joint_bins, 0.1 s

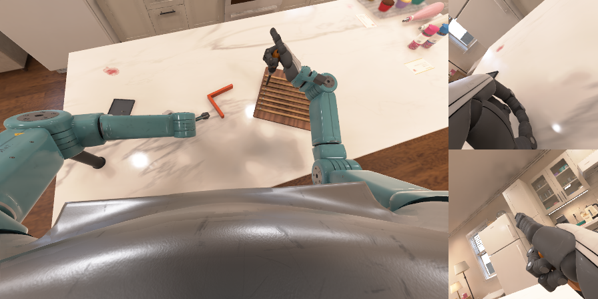R joints 28 12 3 81 107 -61 -15, 560 -134 221, -3 100 -8, 91 6 42, 0, tips 67 94 79, 22 37 62, 5 34 56. L joints 66 28 -98 104 21 -103 127, 468 173 2, 9 8 -99, -71 -69 -12, 0, tips 18 -40 106, 20 -52 108, 6 -45 63. Torso joints 280. Base. Head -4 68. Camera 136 -4 550, 37 -3 -93, -7 -100 0

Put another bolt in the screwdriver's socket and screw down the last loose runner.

128 128 128 128 128 128 128 0 128 128 128 128 128 128 128 128 128 128 128 128 128 128 128 128 0 128 128 128 128 128 128 128 128 128 128 128 128 128 128 128
